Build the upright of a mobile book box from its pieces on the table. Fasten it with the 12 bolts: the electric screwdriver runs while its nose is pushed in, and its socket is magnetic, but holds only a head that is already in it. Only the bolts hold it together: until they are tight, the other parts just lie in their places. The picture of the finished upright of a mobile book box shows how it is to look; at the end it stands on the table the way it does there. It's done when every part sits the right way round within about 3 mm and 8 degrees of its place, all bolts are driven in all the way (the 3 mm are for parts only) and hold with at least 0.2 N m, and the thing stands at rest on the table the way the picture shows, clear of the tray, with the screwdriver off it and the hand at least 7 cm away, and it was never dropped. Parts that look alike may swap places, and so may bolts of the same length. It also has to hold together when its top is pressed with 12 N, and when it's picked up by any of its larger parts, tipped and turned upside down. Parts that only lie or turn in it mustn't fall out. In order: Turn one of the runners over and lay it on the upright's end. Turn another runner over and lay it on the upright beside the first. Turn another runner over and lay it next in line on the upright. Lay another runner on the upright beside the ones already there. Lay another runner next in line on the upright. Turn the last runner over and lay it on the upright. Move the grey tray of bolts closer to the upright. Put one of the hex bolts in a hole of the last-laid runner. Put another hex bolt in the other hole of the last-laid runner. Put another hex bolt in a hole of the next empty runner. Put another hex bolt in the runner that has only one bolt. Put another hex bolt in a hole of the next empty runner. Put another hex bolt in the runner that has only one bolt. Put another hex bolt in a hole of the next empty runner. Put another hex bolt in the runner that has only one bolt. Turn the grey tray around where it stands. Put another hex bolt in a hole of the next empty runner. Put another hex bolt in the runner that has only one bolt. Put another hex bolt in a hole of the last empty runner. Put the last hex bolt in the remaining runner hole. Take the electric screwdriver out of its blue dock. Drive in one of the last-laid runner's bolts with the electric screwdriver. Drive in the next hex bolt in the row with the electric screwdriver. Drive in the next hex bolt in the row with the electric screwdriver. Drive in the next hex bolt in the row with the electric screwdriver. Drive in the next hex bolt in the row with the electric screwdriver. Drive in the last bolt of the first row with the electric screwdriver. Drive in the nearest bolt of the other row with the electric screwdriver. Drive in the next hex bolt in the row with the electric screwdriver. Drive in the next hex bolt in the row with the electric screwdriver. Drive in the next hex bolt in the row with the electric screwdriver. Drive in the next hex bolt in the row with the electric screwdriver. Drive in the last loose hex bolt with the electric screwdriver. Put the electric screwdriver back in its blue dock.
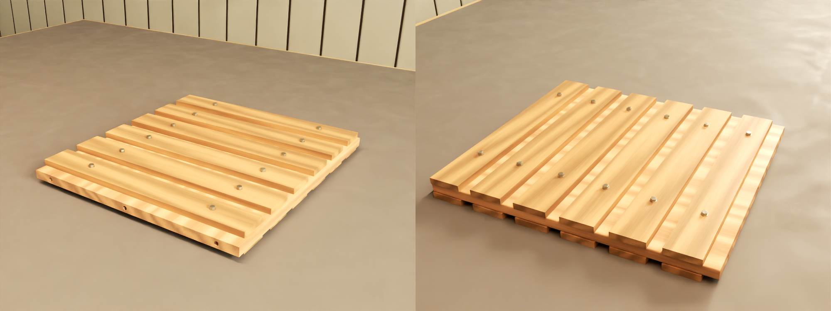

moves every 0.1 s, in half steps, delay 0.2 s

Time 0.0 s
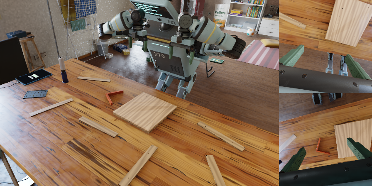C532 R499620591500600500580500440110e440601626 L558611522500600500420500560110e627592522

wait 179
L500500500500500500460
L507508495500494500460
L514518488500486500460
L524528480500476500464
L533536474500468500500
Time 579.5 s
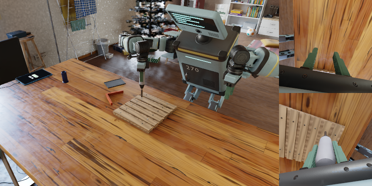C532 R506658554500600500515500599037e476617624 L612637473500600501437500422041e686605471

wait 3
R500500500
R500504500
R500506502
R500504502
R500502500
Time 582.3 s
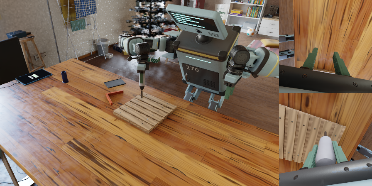C532 R506661554500600500514500599037e476618624 L612637473500600501437500422041e686605471

R500510500
hold
hold
R500510500
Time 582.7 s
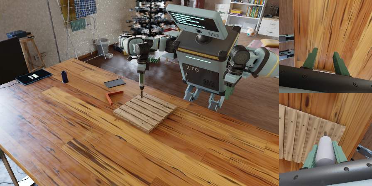C532 R506661554500600500514500599037e476618624 L612637473500600501437500422041e686605471

hold
R500512500
hold
hold
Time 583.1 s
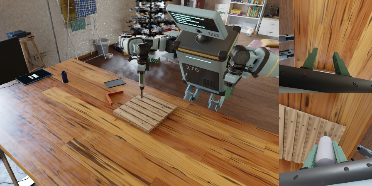C532 R506661554500600500514500599037e476618624 L612637473500600501437500422041e686605471

hold
hold
hold
R500512502
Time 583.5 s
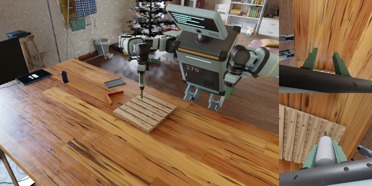C532 R506661554500600500514500599037e476618624 L612637473500600501437500422041e686605471

hold
hold
hold
hold
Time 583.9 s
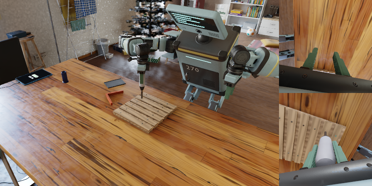C532 R506662554500600500514500599037e476618624 L612637473500600501437500422041e686605471

R500512500
hold
hold
hold
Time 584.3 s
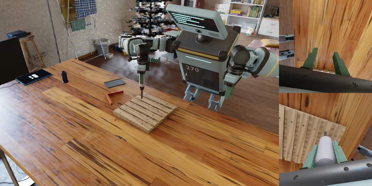C532 R506662554500600500514500599037e476618624 L612637473500600501437500422041e686605471

hold
R500512500
hold
hold
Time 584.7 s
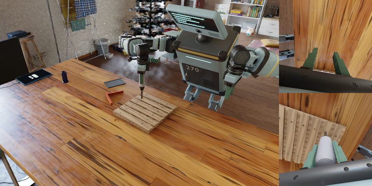C532 R506662554500600500514500599037e476618624 L612637473500600501437500422041e686605471

hold
R500512502
hold
R500512500
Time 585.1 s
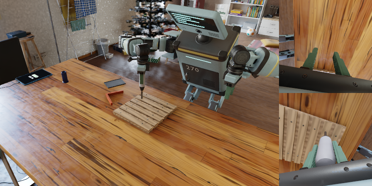C532 R506662554500600500514500599037e476619624 L612637473500600501437500422041e686605471

hold
hold
hold
hold
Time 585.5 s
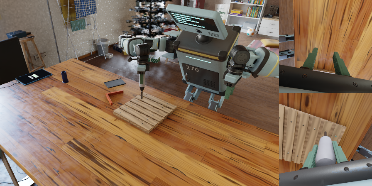C532 R506662554500600500514500599037e476619624 L612637473500600501437500422041e686605471

hold
hold
Re511652465
hold
hold
